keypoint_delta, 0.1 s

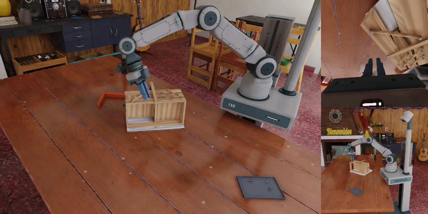R -41 479 878, 38 90 -21, 39 5 92, 11. Base. Camera 679, 2 52 85, 100 -4 0

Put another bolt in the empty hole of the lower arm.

R540510468511501516501501520 B500500500
